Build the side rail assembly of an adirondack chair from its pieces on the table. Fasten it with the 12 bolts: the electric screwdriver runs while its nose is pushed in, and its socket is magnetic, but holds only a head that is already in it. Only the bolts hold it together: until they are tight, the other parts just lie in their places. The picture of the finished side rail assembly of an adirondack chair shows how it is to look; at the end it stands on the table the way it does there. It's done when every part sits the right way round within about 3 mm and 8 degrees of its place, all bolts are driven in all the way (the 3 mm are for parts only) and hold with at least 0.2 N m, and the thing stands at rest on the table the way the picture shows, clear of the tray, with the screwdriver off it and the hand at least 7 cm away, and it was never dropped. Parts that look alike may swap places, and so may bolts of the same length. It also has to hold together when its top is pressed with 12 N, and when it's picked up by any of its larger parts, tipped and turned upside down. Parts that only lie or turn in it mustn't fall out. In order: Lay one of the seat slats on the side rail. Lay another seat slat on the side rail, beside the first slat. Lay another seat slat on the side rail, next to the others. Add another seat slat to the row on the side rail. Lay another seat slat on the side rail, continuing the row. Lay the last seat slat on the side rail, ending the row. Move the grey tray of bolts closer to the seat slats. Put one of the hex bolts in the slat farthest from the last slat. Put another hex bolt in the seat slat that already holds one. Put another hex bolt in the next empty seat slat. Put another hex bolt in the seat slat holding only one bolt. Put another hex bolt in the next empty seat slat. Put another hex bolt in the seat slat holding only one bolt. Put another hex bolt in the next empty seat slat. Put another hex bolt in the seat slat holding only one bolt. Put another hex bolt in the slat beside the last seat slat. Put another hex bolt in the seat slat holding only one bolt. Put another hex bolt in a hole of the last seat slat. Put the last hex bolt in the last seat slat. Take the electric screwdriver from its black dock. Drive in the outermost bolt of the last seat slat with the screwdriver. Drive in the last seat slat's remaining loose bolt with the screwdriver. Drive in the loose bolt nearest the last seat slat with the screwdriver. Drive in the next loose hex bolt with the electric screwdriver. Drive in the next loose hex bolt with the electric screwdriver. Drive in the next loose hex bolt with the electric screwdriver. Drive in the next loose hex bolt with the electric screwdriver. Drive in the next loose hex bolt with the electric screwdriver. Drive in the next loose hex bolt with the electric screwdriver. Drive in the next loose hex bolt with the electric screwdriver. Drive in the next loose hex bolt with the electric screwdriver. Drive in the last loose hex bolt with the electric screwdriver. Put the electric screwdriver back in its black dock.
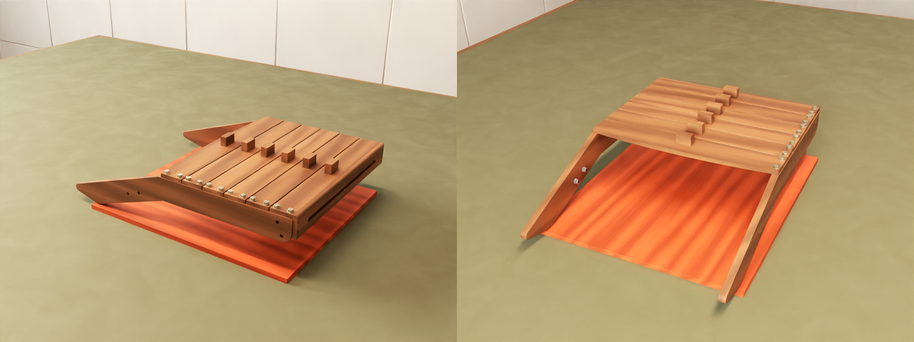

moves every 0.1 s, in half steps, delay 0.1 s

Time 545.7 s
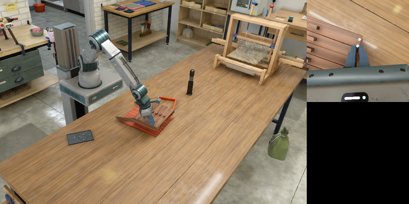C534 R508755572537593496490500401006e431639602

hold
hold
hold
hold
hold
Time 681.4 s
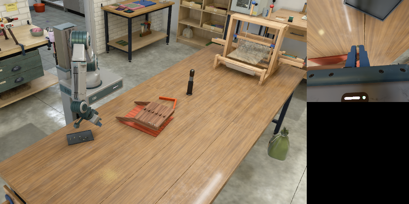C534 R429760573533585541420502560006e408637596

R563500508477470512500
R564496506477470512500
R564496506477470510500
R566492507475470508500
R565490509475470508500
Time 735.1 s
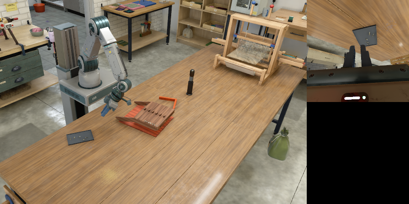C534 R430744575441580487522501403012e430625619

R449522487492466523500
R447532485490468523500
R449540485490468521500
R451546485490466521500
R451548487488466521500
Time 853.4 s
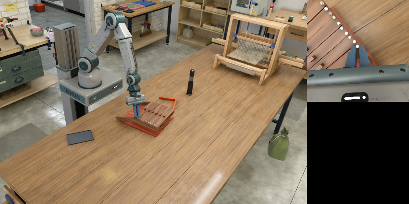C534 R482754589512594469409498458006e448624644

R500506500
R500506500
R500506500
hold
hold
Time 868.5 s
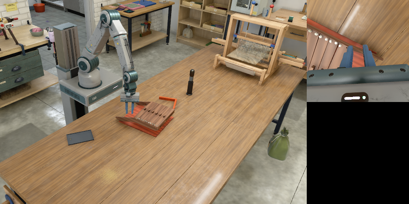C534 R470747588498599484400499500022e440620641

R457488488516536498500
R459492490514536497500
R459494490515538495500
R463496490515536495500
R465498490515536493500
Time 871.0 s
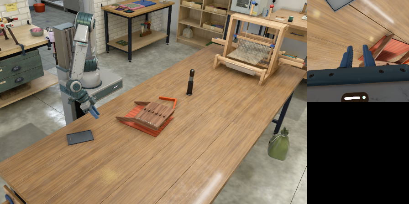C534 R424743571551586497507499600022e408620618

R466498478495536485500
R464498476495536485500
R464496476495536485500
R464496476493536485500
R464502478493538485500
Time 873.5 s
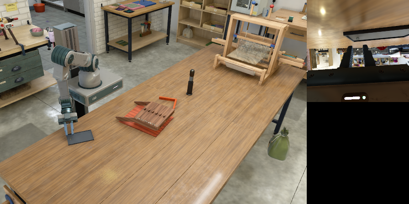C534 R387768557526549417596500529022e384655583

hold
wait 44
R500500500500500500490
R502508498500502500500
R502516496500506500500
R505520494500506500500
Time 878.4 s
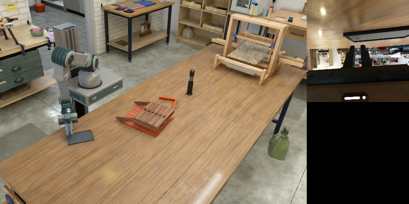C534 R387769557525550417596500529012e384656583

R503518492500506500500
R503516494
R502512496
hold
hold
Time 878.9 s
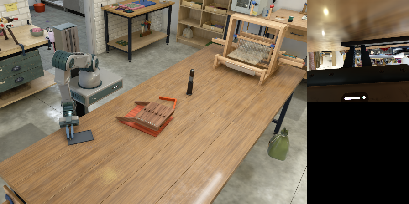C534 R388773555522549416597500525012e385660580

R500502500502500500488
hold
hold
R500502500500500500500
hold
hold
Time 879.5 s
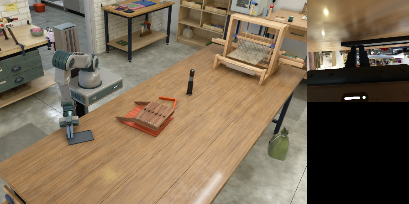C534 R388773555522550416597500525006e385660580

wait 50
R500500500502498500500
R502494500504492500500
R504488502506484503500
R510476503508478503500
R520468506512472505500
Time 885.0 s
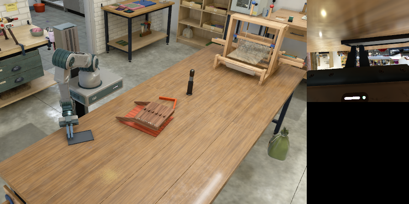C534 R388772556528552419595500532006e386655583

R529458507514466505500
R539454510513464507500
R543452510513464507500
R547450511513462509500
R547450511513462509500
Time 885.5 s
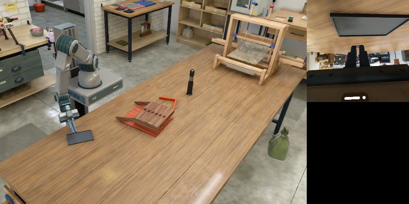C534 R396762557544561434583500556006e391641592

R547452513513462509500
R545458517511462511500
R540466518511462511500
R540478522509462513500
R540488522509462513500
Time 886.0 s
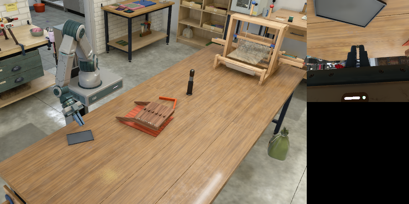C534 R407751561556571458561500580006e397627607

R542496526509462513500
R540500526509464513500
R537502528507464515500
R537502528505462515500
R538502526505462515500
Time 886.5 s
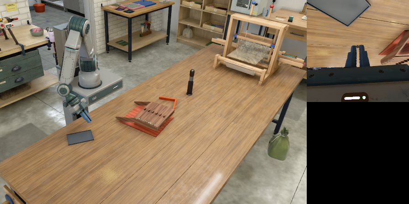C534 R416749567556580481532499595006e403624611

R536502526503462514500
R534502525502464516500
R534500523500464516500
R534500522500462516500
R534502520501462514500
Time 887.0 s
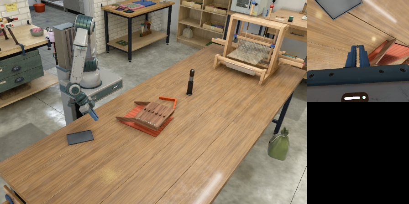C534 R426750574547588502497500600006e413622616

R532502517499462514500
R533502515496464516500
R531502515496464516500
R531502513496464516500
R531502513495462514500
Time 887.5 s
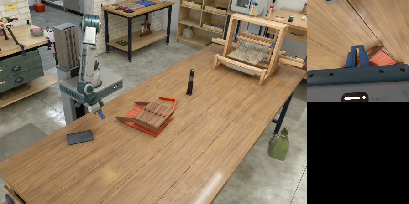C534 R434750578532594513465499594006e421622619

R533500513493462513500
R531500515493462513500
R531500513491464513500
R531502511491464511500
R533500511491462511500
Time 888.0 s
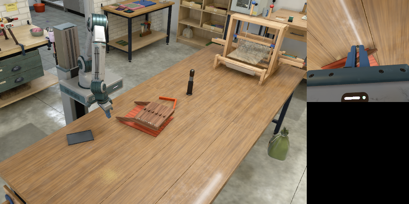C534 R441750581517597515439499579006e427622623

R533500511489462511500
R533500511489462511500
R531500509487464509500
R531500507487464509500
R533500509487464509500
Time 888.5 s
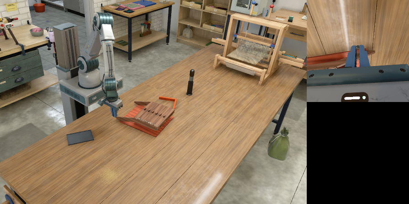C534 R450751584503600507415499553006e435622630

R533500509487462507500
R533500507485462505500
R533498507485462505500
R535498510483464504500
R535498510483464504500
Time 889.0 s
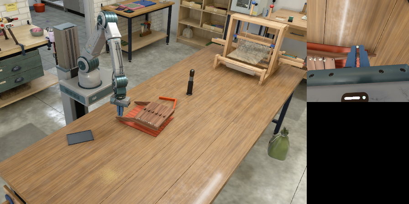C534 R459750586497600495403498523006e439621637

R535498510484464502500
R537498508486462501500
R537496508486462501500
R537496508486464499500
R537494510484464496500
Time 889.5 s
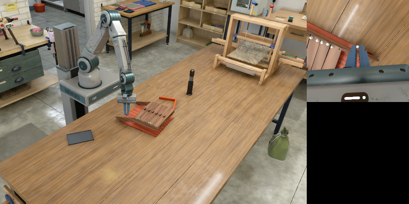C534 R467750588499598482400498494006e442621642

R537496510484464496500
R533498507486468497500
R529502507488472497500
R524510504492478497500
R518516504494482497500
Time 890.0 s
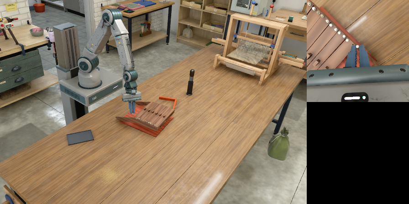C534 R477749591509595471407498464006e444621647

R510522501496490498500
R504522502
R500514500
hold
hold
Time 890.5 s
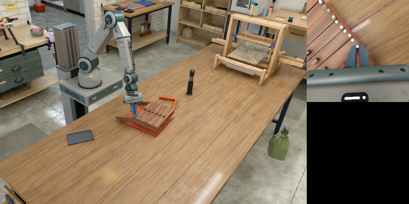C534 R478754591512594469409498458006e447623645

R500500500
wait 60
R500502500
hold
R500504500
R500506500
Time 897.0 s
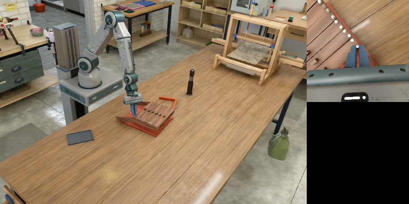C534 R478754591512594469409498459006e447623645

R500506500
R500504500
hold
hold
hold
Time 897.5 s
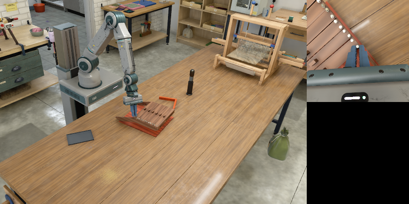C534 R478755591512594469409498459006e448624645

hold
hold
hold
hold
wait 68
R502502500
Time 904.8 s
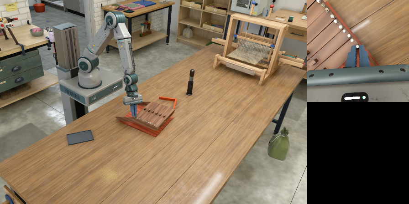C534 R478755591512594469409498459006e448624645

R502504500500500502515
R502504500500498502505
hold
hold
R498496502
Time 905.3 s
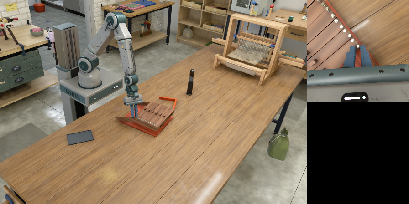C534 R479756591512594469409497458011e449624645

R498488502
R497482506500498500500
R499480508502490500500
R508480521502482500511
R517476534504474500500
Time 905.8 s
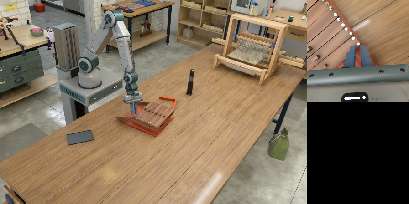C534 R479752593513595471412498452021e444621646

R531474553504468502512
R540474566506464503500
R549474577506462505511
R550472581506462505500
R552472584504462504512
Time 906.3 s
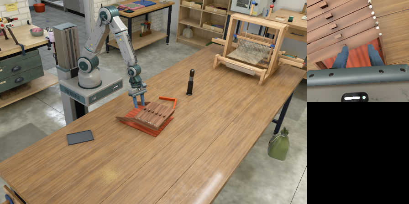C534 R488746607518596478428498430044e438618649

R550472583504462504500
R550472583506462505500
R550472581506460505500
R550472579504460504500
R550472579504462504500
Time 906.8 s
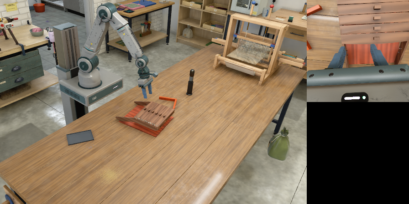C534 R500739628520597488456498410056e435615653

R548472581504462504500
R548472581504462504500
R548472581501462506500
R548472581501462506500
R548474581501462506500
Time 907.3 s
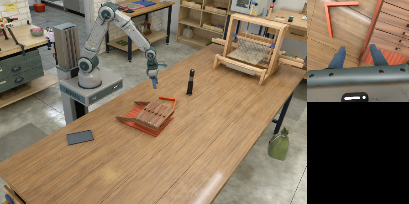C534 R512732649518598496488498401056e436616656

R548472581501462506500
R548472581501460506500
R548472581501460506500
R548472579500462504500
R548472579500462504500
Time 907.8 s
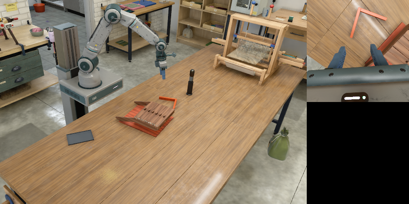C534 R525724669512599502522499403056e443619659

R546472579499462506500
R549472577497462506500
R548472579497462506500
R548472579498460504500
R547472577498462504500
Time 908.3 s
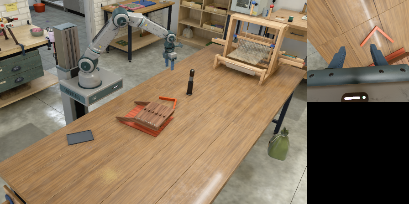C534 R537717689506600503553499415056e454625663

R547472577498462504500
R545472577497464506500
R543474571496466504500
R538476562496468502500
R533480556498472502500
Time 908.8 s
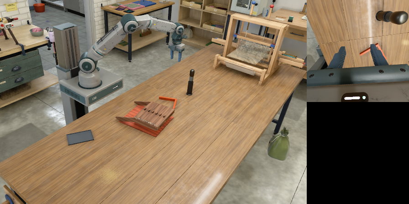C534 R548710708502600501577499436056e466636672

R527484547498478502500
R524488537498482502500
R516492524498488500500
R507496511500494500500
hold
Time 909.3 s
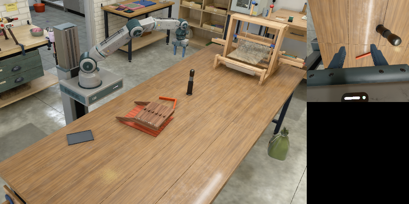C534 R554707718500600500587499450056e474647680

hold
hold
B501500500
B509500500
B524500500
R502502496 B541500499
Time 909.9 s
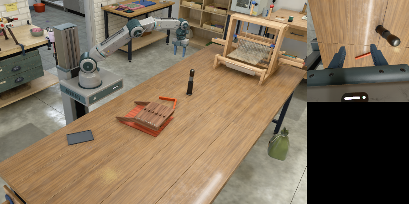C534 R556706717501600500587499451056e477647679

R505502490 B552500497
R503500490500502500500 B557499496
B553499497
B543500499
R497500508500498500500 B527500502
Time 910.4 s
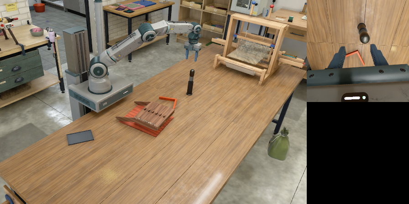C534 R576707699500600500586500449056e494647664

R493498513
R495498508
hold
hold
hold
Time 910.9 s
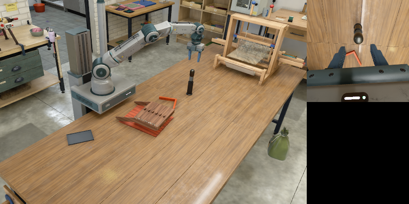C534 R579707698501600500587499450056e499647661

hold
hold
hold
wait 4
R500504500
R500518498
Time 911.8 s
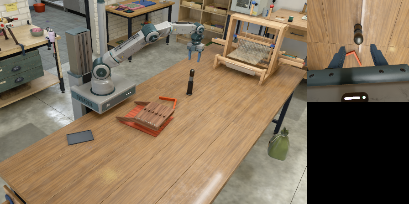C534 R579707698501600500587499450056e499647661

R500534496
R501546494
R500546496502502500500
R500542498
R500530498
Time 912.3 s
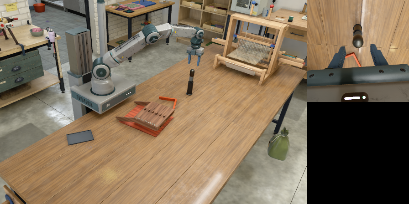C534 R579715698500600500587500450056e500648660

R500516498
hold
R500500500
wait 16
R498504498
R494520495
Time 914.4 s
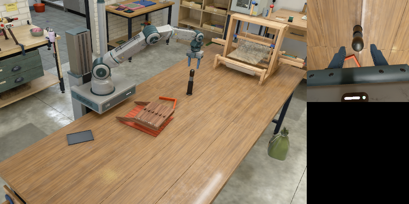C534 R579719698500600501586500449056e500649659

R493538491498500502500
R495556493
R498564498
R498564500
R500556500
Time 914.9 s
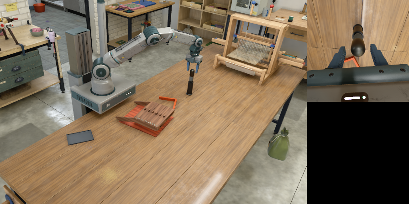C534 R578730696499600500586500450056e502651659

R500542500
R500530500
R500514500
hold
R500500500500500500460
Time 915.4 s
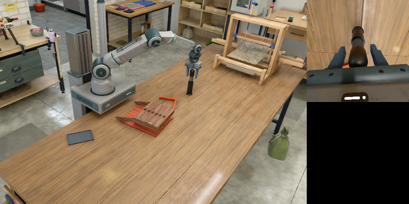C534 R578739696500600500586500449056e504654659

R498500500500500500460
R498500500500500500460
R498500500500500500490
R498500500500500500490
R498494500500500500490
R498484500
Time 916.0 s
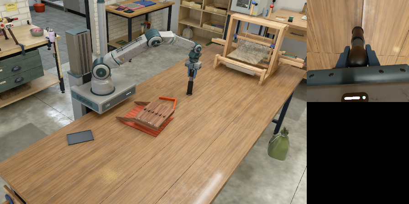C534 R578739696500600500586500449034e504654659

R500470500
R500456500
R500446500
R500438500
R500432500
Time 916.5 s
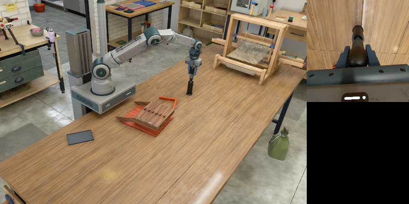C534 R578732697500600500586500450034e502651659

R498432500
R498436500
R498442500
R500452500
R500460500
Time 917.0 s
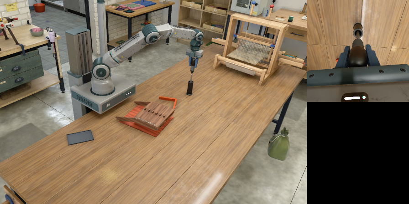C534 R578715697500600500586500449034e499647659

R500472500
R498484498
hold
hold
R500498500
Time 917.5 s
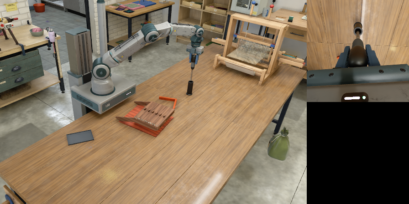C534 R578711696500600500586500449034e498646659

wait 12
R496496498
R491486491
R480476480
R462478460
R445488444
